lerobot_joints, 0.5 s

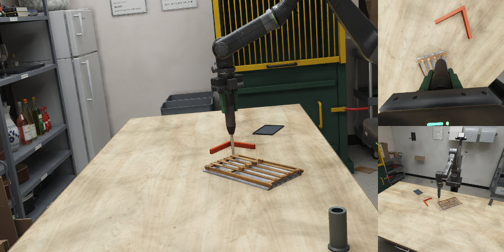R joints 2 48 66 1 66 54, 650 -85 963, -1 2 -100, -83 -55 0, 36. Torso joints 479. Base. Camera 612 1558 1312, 11 -97 -24, -99 -9 -11
{"j1.pos": 2.3, "j2.pos": 48.1, "j3.pos": 66.5, "j4.pos": 1.0, "j5.pos": 65.9, "j6.pos": 53.6, "grip.pos": 33, "t1.pos": 478.7, "forward.pos": 0.0, "left.pos": 0.0, "turn_left.pos": 0.0}

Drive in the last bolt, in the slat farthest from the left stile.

{"j1.pos": 2.3, "j2.pos": 48.3, "j3.pos": 66.6, "j4.pos": 1.0, "j5.pos": 65.5, "j6.pos": 53.6, "grip.pos": 24, "t1.pos": 478.6, "forward.pos": 0.0, "left.pos": 0.0, "turn_left.pos": 0.0}
